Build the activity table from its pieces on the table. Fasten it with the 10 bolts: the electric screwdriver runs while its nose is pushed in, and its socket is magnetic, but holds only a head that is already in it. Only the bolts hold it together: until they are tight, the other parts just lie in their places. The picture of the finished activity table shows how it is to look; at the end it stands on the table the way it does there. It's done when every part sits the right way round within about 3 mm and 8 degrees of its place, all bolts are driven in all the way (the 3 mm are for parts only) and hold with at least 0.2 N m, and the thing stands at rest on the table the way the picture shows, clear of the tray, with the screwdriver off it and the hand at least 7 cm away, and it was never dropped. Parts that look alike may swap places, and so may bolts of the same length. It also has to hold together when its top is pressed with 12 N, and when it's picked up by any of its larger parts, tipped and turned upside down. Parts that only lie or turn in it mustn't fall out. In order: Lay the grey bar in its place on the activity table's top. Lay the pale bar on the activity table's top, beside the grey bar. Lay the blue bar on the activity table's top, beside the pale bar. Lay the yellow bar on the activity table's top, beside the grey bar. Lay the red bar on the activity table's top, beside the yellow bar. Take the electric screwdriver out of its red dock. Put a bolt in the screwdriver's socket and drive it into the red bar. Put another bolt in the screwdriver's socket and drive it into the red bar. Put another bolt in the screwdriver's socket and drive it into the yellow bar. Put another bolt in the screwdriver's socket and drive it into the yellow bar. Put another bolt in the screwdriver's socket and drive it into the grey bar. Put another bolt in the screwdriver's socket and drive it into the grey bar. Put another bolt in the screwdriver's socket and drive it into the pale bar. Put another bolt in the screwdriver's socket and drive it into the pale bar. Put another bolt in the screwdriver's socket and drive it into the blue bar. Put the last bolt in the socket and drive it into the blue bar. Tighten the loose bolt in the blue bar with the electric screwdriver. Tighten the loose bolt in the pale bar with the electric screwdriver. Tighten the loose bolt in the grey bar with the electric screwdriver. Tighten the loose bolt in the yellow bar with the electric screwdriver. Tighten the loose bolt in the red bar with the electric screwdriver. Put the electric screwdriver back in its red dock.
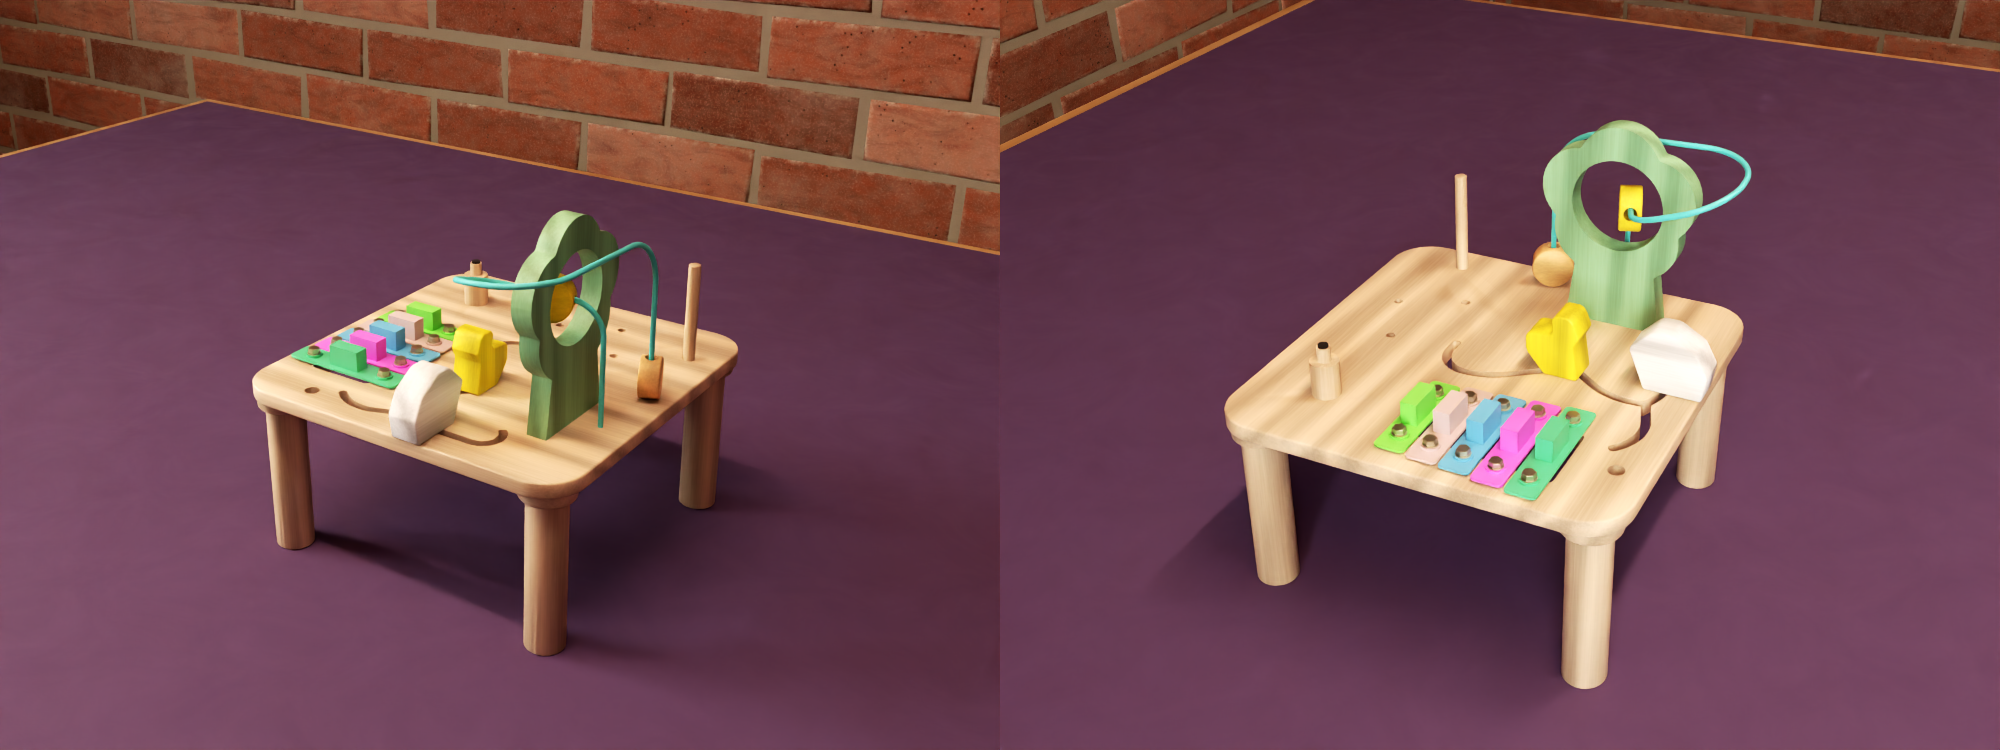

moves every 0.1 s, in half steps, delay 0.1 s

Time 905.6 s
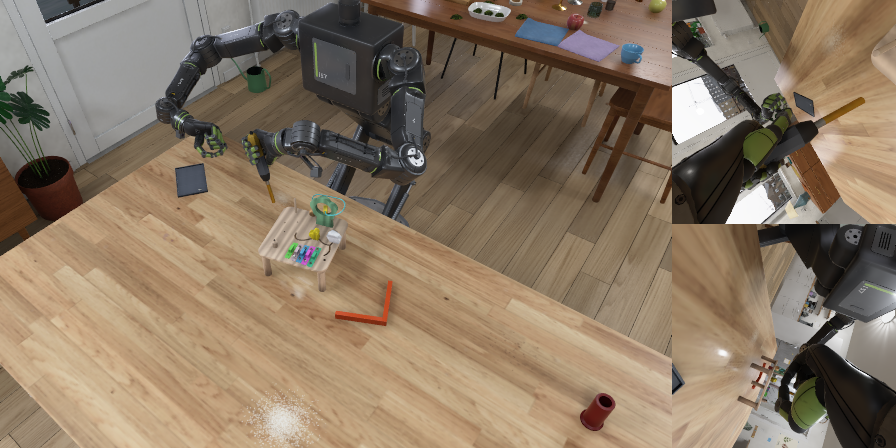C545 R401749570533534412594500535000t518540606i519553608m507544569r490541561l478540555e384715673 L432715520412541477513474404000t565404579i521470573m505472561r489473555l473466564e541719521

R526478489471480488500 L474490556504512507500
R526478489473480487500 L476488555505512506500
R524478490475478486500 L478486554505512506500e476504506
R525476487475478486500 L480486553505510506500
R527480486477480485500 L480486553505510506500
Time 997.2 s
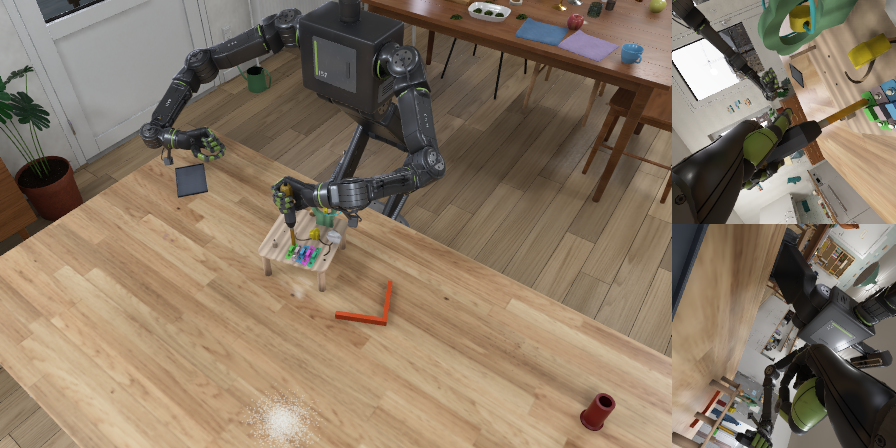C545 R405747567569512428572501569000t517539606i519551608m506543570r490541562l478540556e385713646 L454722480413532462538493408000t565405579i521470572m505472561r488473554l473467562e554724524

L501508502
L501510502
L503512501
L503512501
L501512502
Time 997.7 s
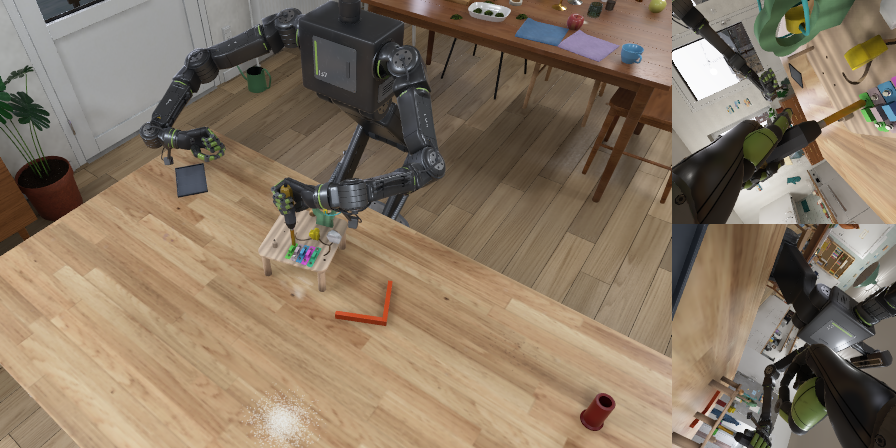C545 R405747567569512428572501569000t517539606i519551608m506543570r490541562l478540556e385713646 L454723480413532462538493408000t565405579i521470572m505472560r488473554l473467562e554724524

L501512502
L501514502
hold
hold
hold
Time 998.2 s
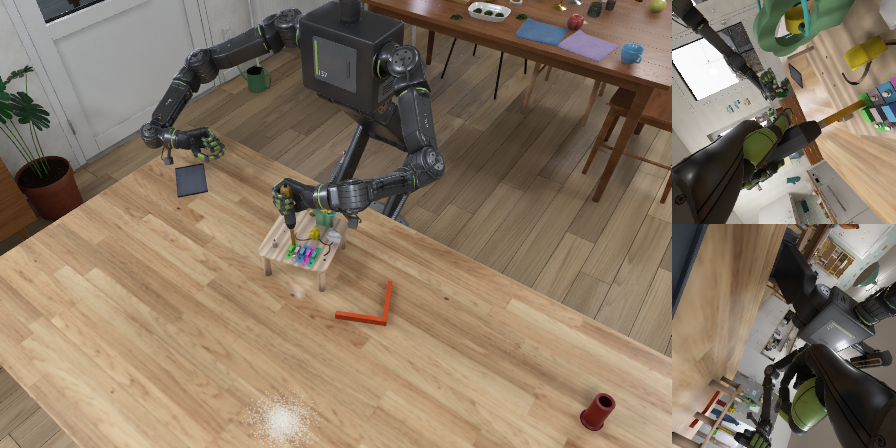C545 R405747567569512428572501569000t517539606i519551608m506543570r490541562l478540556e385713645 L454724480413533462538493408000t565405579i521470572m505472560r488473554l473467562e554724524

hold
hold
hold
hold
hold
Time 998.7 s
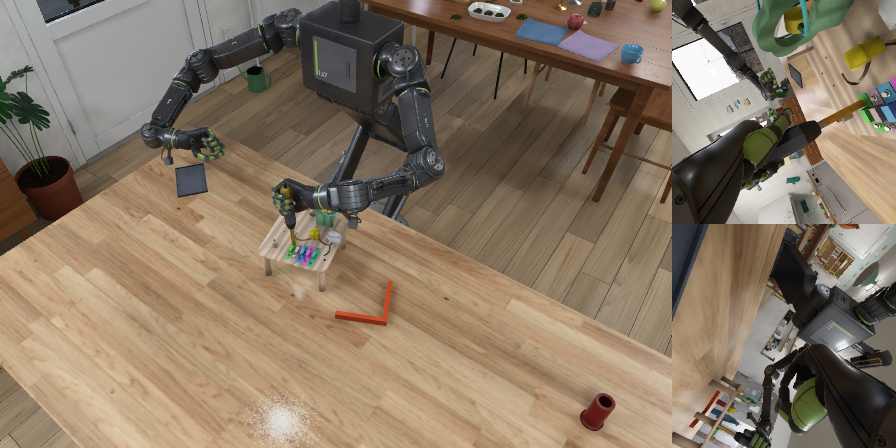C545 R405747567569512428572501569000t517539606i519551608m506543570r490541562l478540556e385713645 L454724480413533462538493408000t565405579i521470572m505472560r488473554l473467562e554724524

hold
hold
hold
hold
hold
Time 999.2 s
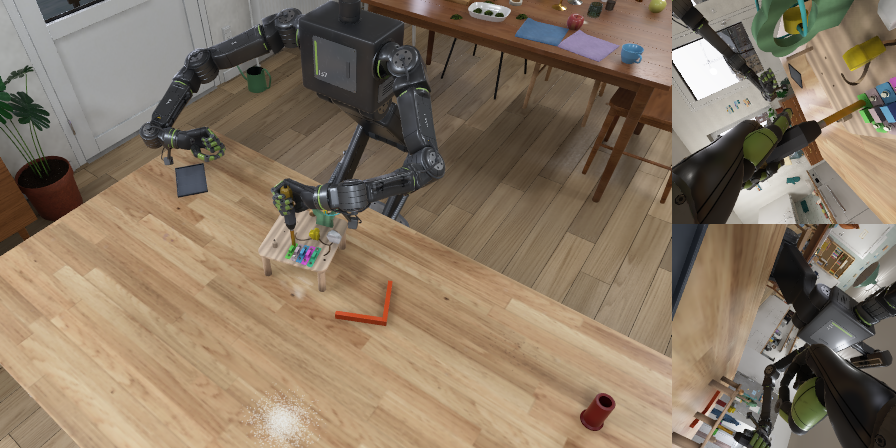C545 R405747567569512428572501569000t517539606i519551608m506543570r490541562l478540556e385713645 L454724480413533462538493408000t565405579i521470572m505472560r488473554l473467562e554724524

hold
hold
hold
hold
hold
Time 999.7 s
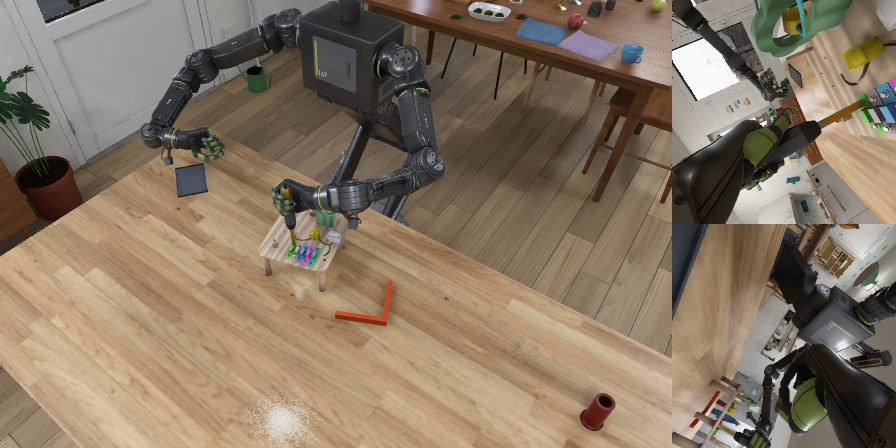C545 R405747567569512428572501569000t517539606i519551608m506543570r490541562l478540556e385713646 L454724480413533462538493408000t565405579i521470572m505472560r488473554l473467562e554725524

hold
hold
Li501500496r500498497l500500498
hold
hold
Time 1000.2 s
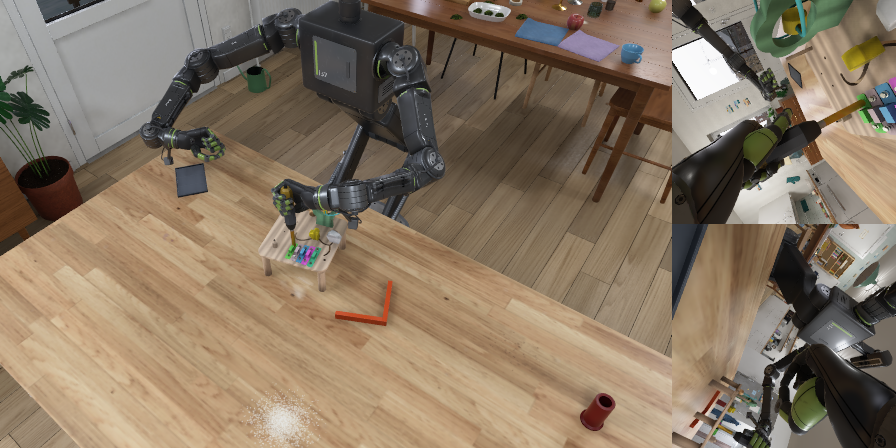C545 R405747567569512428572501569000t517539606i519551608m506543570r490541562l478540556e385713646 L454724480413533462538493408000t565404579i521470572m505472560r488473554l473467562e554725524

hold
hold
hold
hold
hold
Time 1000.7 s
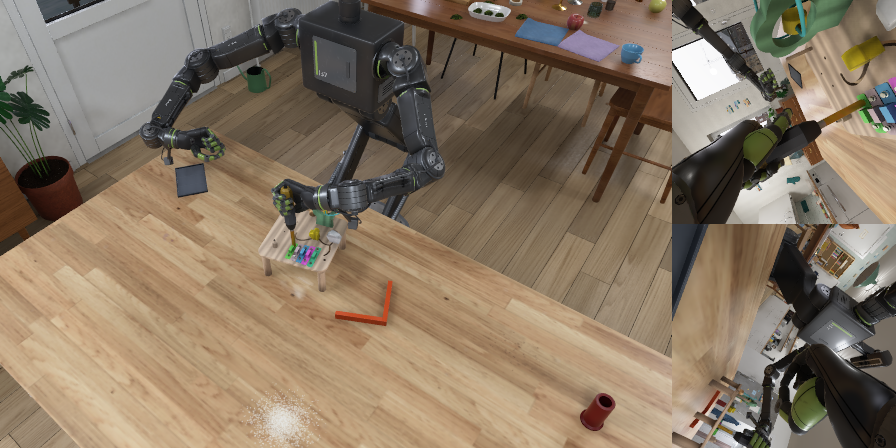C545 R405747567569512428572501569000t517539606i519551608m506543570r490541562l478540556e385713646 L454724480413533462538493408000t565404579i521470572m505472560r488473554l473467562e554725524

hold
hold
hold
hold
hold
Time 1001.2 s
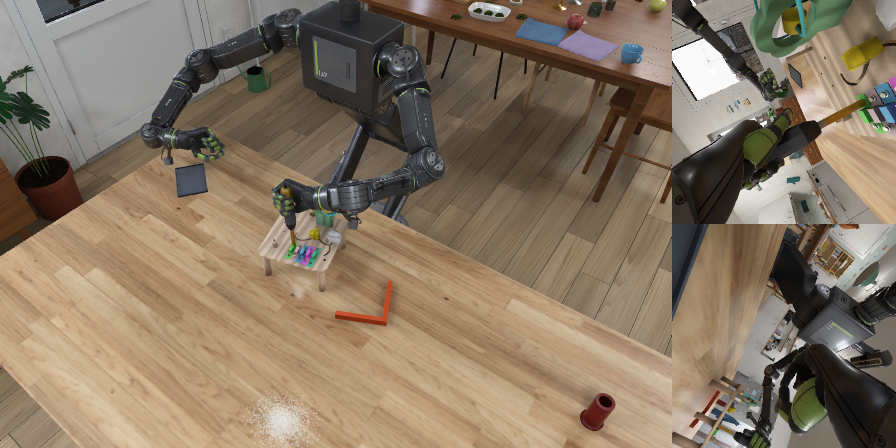C545 R405747567569512428572501569000t517539606i519551608m506543570r490541562l478540556e385713646 L454724480413533462538493408000t565404579i521470572m505472560r488473554l473467562e554725524

hold
hold
hold
hold
hold
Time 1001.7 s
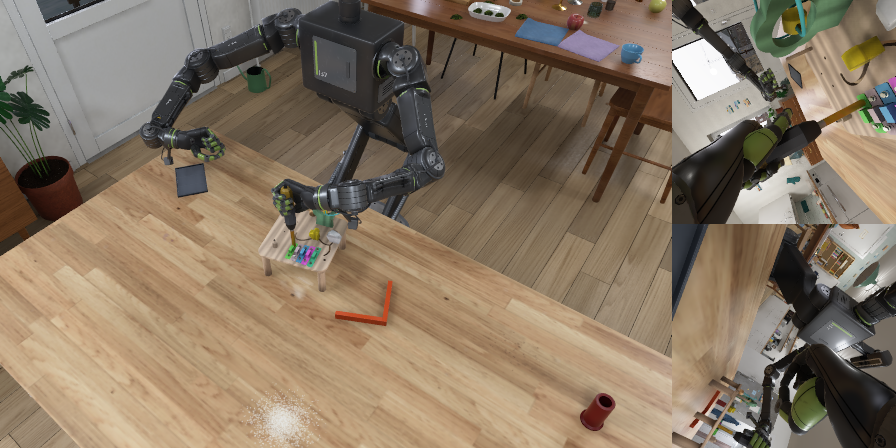C545 R405747567569512428572501569000t517539606i519551608m506543570r490541562l478540556e385713646 L454724480413533462538493408000t565404579i521470572m505472560r488473554l473467562e554725524

hold
hold
hold
hold
hold
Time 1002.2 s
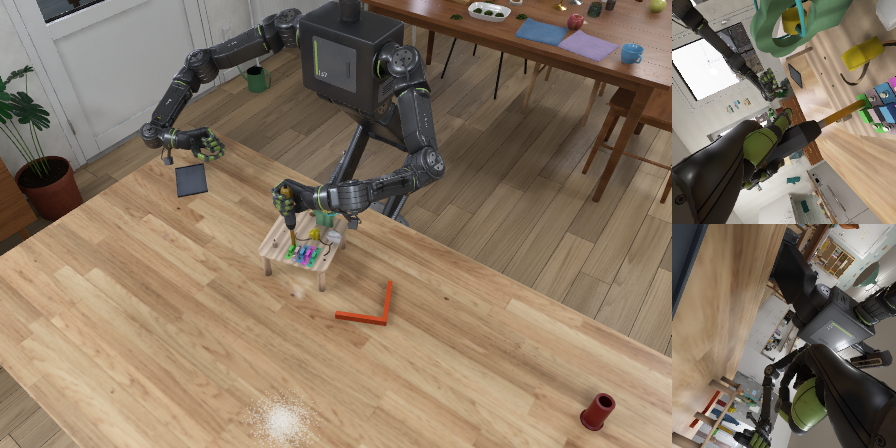C545 R405747567569512428572501569000t517539606i519551608m506543570r490541562l478540556e385713646 L454724480413533462538493408000t565404579i521470572m505472560r488473554l473467562e554725524

hold
hold
hold
hold
hold
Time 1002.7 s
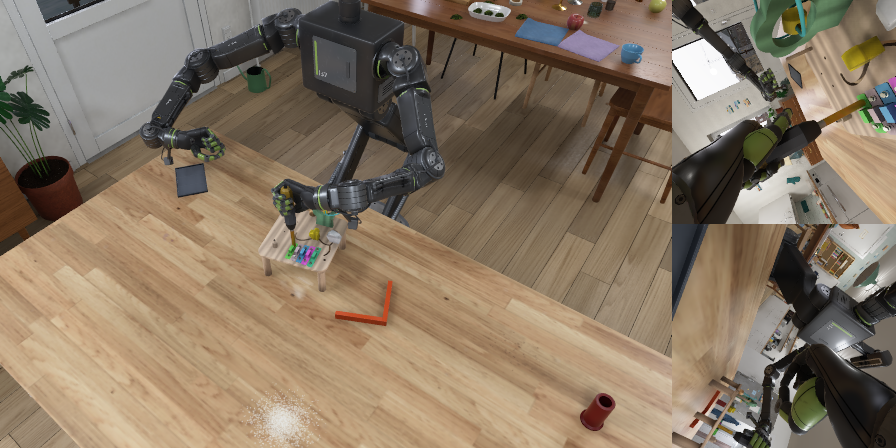C545 R405747567569512428572501569000t517539606i519551608m506543570r490541562l478540556e385713646 L454724480413533462538493408000t565404579i521470572m505472560r488473554l473467562e554725524

hold
hold
hold
hold
L504504503
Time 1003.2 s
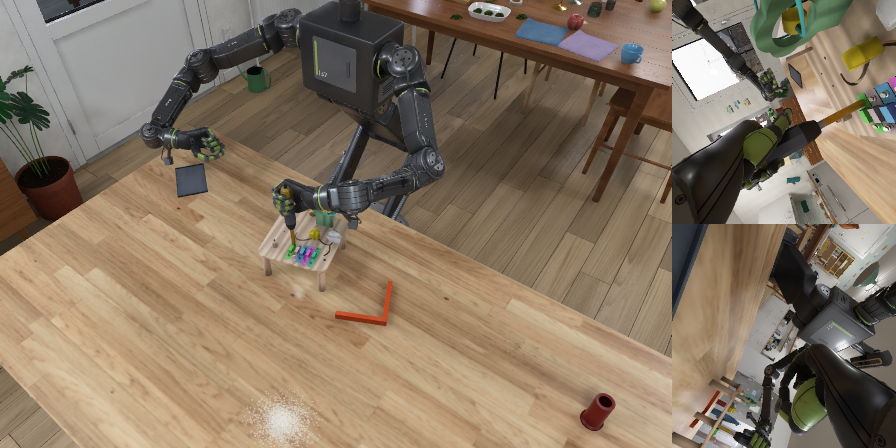C545 R405747567569512428572501569000t517539606i519551608m506543570r490541562l478540556e385713646 L454724480413533462538493408000t565404579i521470572m505472560r488473554l473467562e554725524

L504496503e507498501
L498490505501500497500
L480498506501500484500
L463506503501500470500
L456508502502500463500
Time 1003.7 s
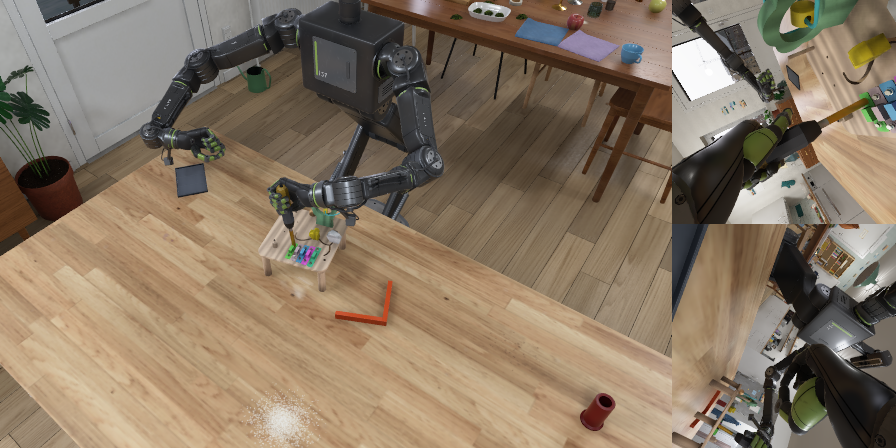C545 R405747566569512428572501569000t517539606i519551608m506543570r490541562l478540556e385713646 L451724480416539462537490407000t565405579i521470572m505472560r489473554l473467562e553722523

L456512502501498462500
L457514504501498462500
L465510507501498466500
L480492506499498480500
L496478502500498496500
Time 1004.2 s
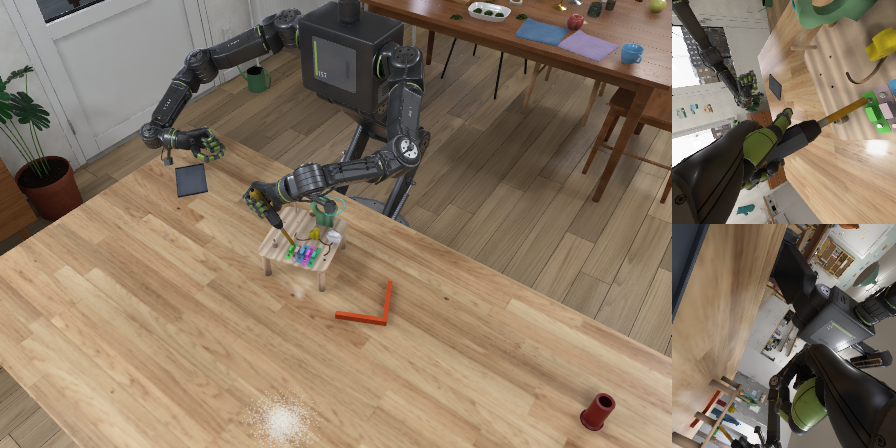C545 R405747567569512428572501569000t517539606i519551608m506543570r490541562l478540556e385713646 L441730481433564462532479408000t565404579i521470572m505472560r489473554l473467562e536711520

L511474499501500506500
L519476493500500513500
L522476482499500521500
L521476476500500527500
L525476474502500530500
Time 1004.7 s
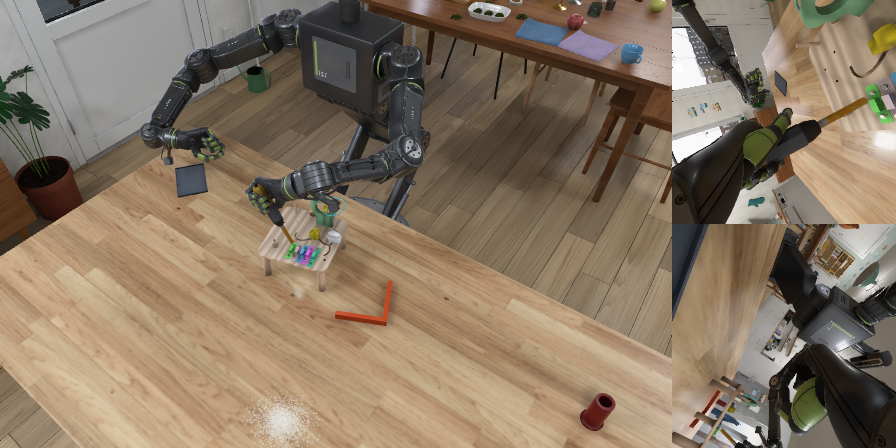C545 R405747567569512428572501569000t517539606i519551608m506543570r490541562l478540556e385713646 L443723478426556462534482408000t565404579i521470572m505472560r489473554l473467562e538711519

L528478475500500531500
L529486478498500528500
L527494486500498522500
L520500494500500518500e521518505
Re500494491 L514502502500500513500
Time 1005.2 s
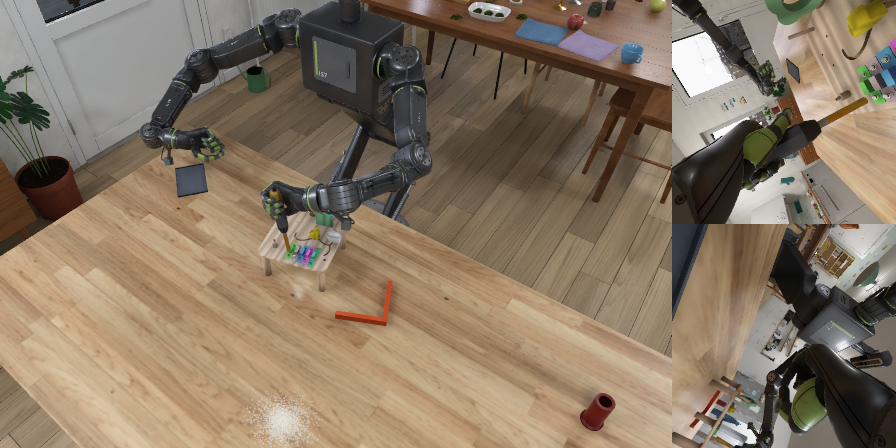C545 R405747567569512428572501569000t517539606i519551608m506543570r490541562l478540556e385713646 L449720472415537462538491408000t565404579i521470572m505472560r489473554l473467562e544717521

L508500503
L504496503
hold
hold
hold
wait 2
